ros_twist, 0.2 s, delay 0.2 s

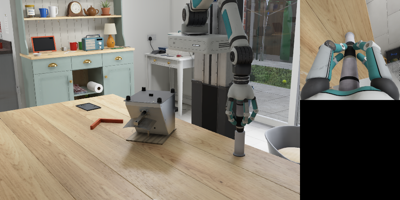R 309 564 145, -1 1 -100, -18 98 1, 39, tips 0 -26 147, 25 -8 147, 17 22 146, -17 24 146, -26 -8 146. Base. Camera 1339 1481 571, -54 -81 -24, -83 56 -2

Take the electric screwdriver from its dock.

twist: {linear: {x: 0.000, y: 0.000, z: 0.000}, angular: {x: 0.00, y: 0.00, z: 0.00}}
gripper: {position: 0.027}
thumb: {thumb_x: 0.000, thumb_y: 0.001, thumb_z: -0.002}
index: {index_x: -0.007, index_y: 0.002, index_z: 0.000}
middle: {middle_x: -0.009, middle_y: -0.011, middle_z: 0.000}
ring: {ring_x: 0.006, ring_y: -0.008, ring_z: 0.000}
little: {little_x: 0.011, little_y: 0.008, little_z: 0.000}
cmd_vel: {linear: {x: 0.000, y: 0.000}, angular: {z: 0.00}}
